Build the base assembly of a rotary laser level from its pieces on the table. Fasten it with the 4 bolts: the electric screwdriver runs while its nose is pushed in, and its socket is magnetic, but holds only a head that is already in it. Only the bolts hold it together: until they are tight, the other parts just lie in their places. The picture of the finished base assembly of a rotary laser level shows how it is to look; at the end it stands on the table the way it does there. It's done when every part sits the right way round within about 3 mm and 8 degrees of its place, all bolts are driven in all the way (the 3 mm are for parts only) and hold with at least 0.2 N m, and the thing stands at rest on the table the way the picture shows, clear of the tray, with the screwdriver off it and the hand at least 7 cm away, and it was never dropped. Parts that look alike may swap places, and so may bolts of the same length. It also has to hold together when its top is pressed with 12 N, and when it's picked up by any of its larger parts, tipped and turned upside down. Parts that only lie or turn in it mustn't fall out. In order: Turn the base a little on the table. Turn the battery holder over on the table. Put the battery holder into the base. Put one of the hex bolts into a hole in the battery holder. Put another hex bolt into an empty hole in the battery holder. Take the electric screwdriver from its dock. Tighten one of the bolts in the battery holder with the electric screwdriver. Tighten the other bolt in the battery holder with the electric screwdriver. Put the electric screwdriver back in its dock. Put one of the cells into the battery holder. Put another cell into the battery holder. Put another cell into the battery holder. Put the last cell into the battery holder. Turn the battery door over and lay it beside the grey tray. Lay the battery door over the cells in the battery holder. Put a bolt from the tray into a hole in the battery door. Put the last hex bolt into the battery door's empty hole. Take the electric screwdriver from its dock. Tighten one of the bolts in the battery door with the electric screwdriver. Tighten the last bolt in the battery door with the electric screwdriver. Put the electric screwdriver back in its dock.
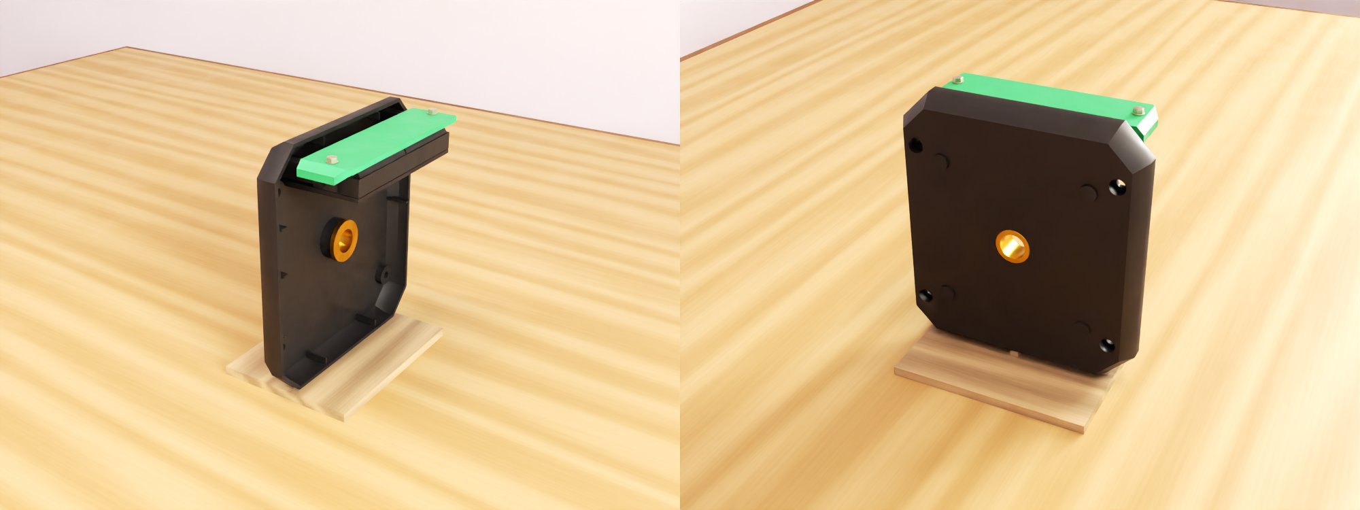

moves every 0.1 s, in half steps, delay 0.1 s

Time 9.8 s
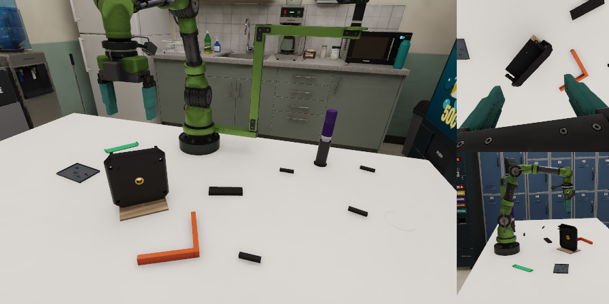C528 R446553395500600499597500475094e468491469

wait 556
R500504500500506500500
R500508500500512500488
R498514499500520500500
R498520499500530500479
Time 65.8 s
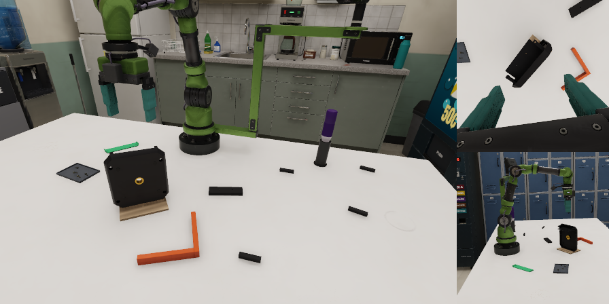C528 R446554395500600499595500469094e468491469

R498522499500534500500
R498522499500536500470
R498524499500536500500
R498524499500536500490
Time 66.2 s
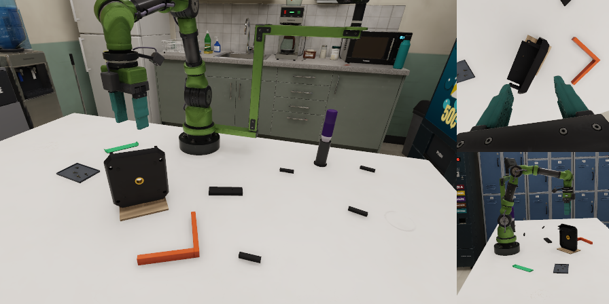C528 R445559395500600500584500445063e468491468

R498524499500538500500
R498524499500538500491
R498524499500536500500
R500526500500536500500
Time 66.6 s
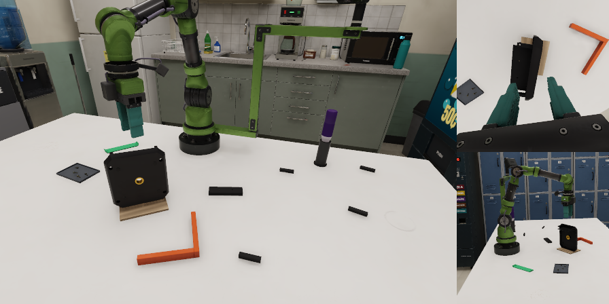C528 R445565394500600500565500424045e468491467

R500524500500536500500
R499522497500532500489
R498516499500524500500
R498510499500516500500
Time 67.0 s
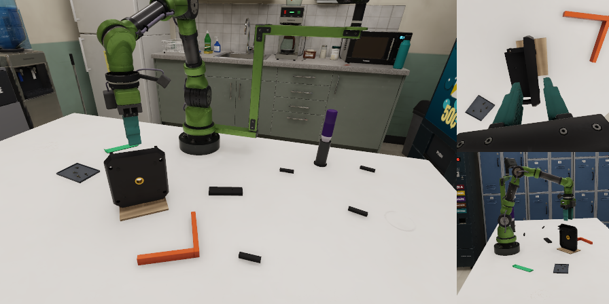C528 R445570394500600500544500410034e468492465

R500504500500510500500
hold
hold
hold
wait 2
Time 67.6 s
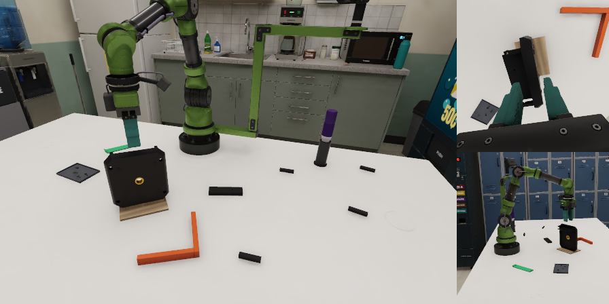C528 R445571394500600500538500408034e468492465

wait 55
R500502500
R498514499
R496530495
R496536495499498502500
R497536498
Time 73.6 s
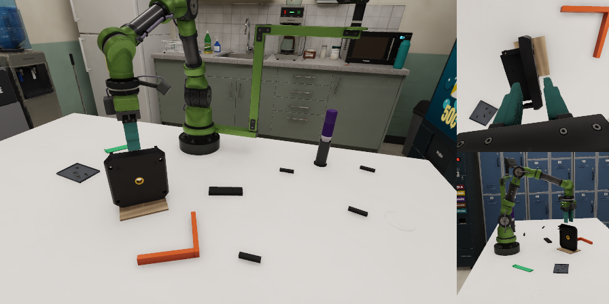C528 R444575393500600500539500408034e467493463

R500530500
R501524503
R500514500
hold
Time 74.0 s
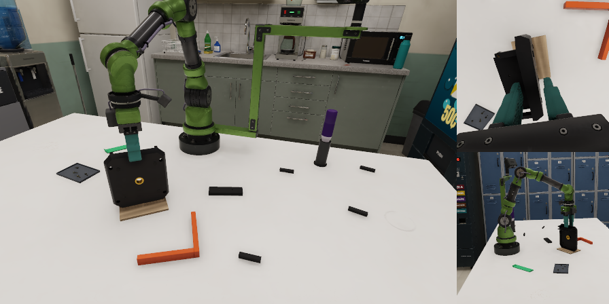C528 R444580393499600499539500408034e467493462

R500500500
R499500502500500500466
hold
R500500500
hold
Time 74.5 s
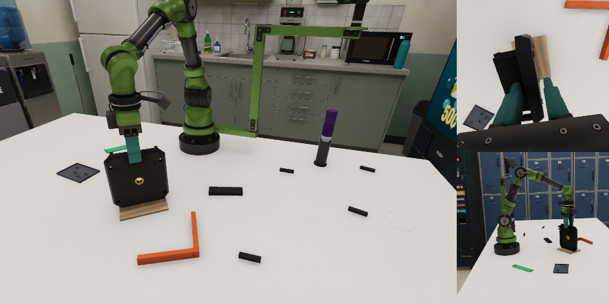C528 R444581394499600499539500408028e467493462

hold
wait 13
R500496500
R498484499
R494476498500504500500
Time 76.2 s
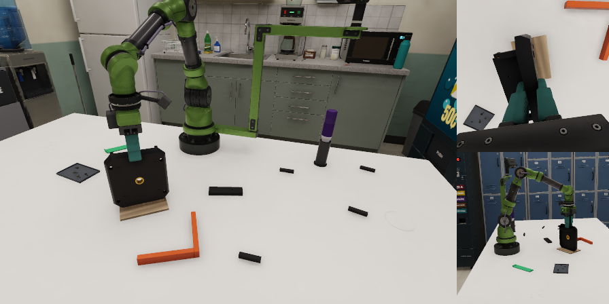C528 R444581393500600500539500408018e467493462

R493482500500514500500
R492492497500522500500
R492496497500530500500
R489498498500534500500
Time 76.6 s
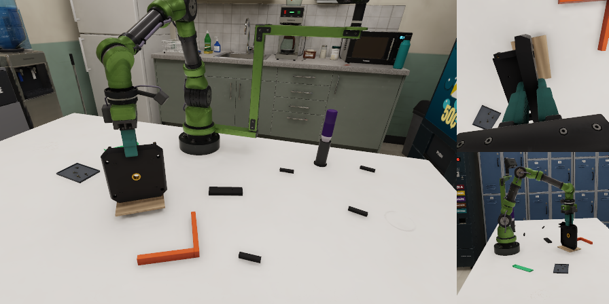C528 R442578393500600500525500403018e467493462

R488498497500536500500
R489498495500538500500
R489500495500536500500
R491500496500532500500
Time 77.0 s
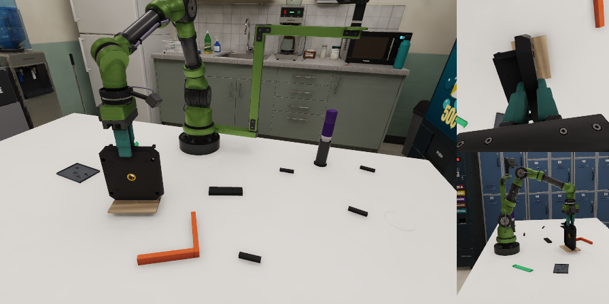C528 R440577392500600500500500400018e467494461

R495500497500526500500
R497504498499518502500
R496512499
R496514499
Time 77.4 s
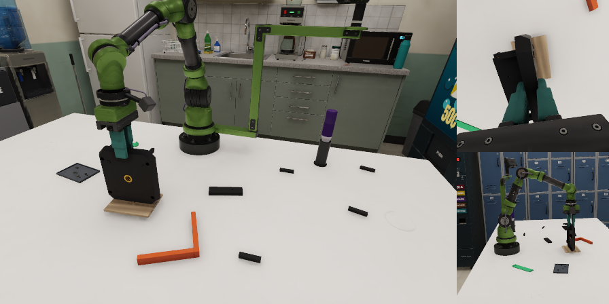C528 R439579392499600500483499401018e467494459

hold
R500502500
hold
hold
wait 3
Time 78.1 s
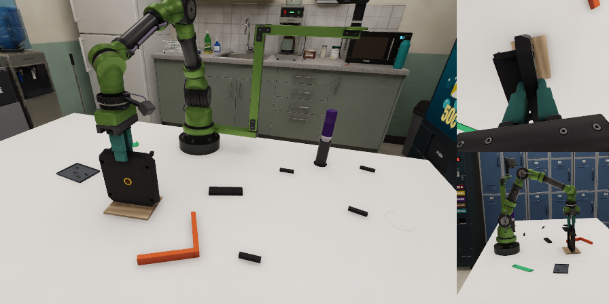C528 R439580392499600500484499401018e467495458

R500500500
R500502500
R500504500
R500504500
R500504500
R500498500
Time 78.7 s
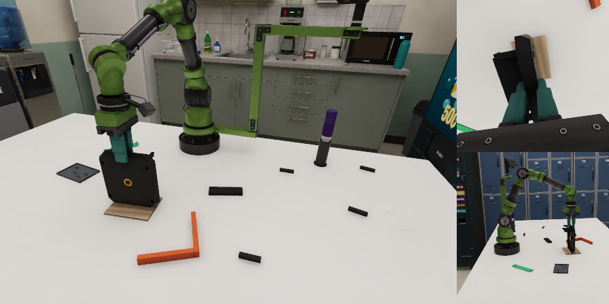C528 R439581392499600500484499401018e467495458

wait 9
R499500502
R499502502501500498516
hold
R500502500500502500500
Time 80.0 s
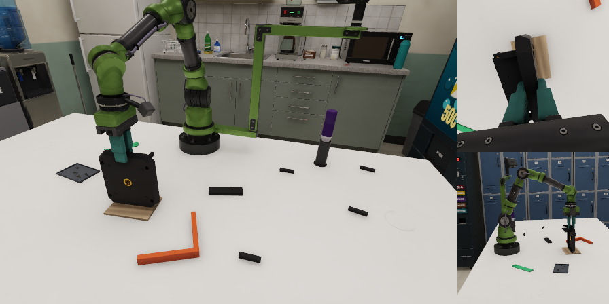C528 R438581392500600500484500401019e467495458

hold
R500500500500500500500
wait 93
R500492500
R500474500
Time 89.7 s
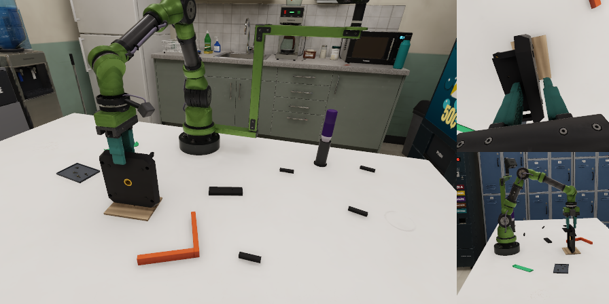C528 R438581392500600500483500401034e467495458

R512462503
R539462510500498500500
R568472517500496500500
R588488523500494500500
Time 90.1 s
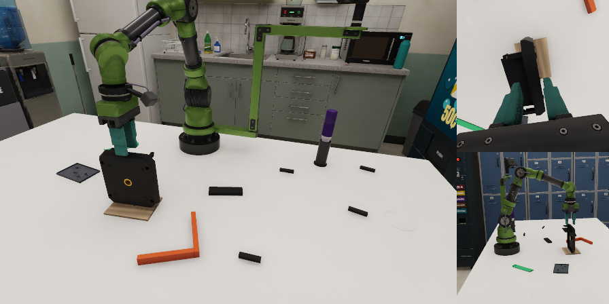C528 R444574393500600499484499401034e469492464

R598498523501494498500
R601504522501494498500
R596510519500494500507
R589516519500494500500
